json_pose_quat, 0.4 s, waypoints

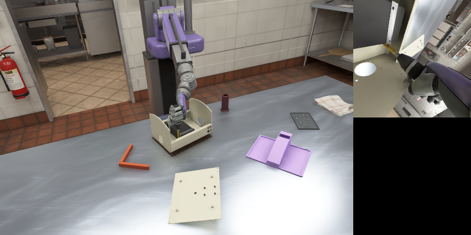R 757 -272 165, 17 -96 -22, 94 23 -27, 0, tips 37 65 102, 19 31 75, 5 29 74, -8 26 68, -21 28 64. Base. Camera 1576 -480 711, -81 26 -53, 34 94 -6
{"arm": {"position": [0.757, -0.272, 0.165], "rotation": [0.416, 0.414, 0.663, -0.464], "gripper": 0.000, "thumb": [0.037, 0.065, 0.102], "index": [0.019, 0.031, 0.075], "middle": [0.005, 0.029, 0.074], "ring": [-0.008, 0.026, 0.068], "little": [-0.021, 0.028, 0.064]}, "base": [0.000, 0.000, 0.000]}

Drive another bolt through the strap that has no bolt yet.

{"arm": {"position": [0.754, -0.271, 0.164], "rotation": [0.416, 0.418, 0.663, -0.461], "thumb": [0.034, 0.074, 0.097], "index": [0.020, 0.031, 0.052], "middle": [0.005, 0.028, 0.073], "ring": [-0.008, 0.028, 0.056], "little": [-0.017, 0.028, 0.059]}}
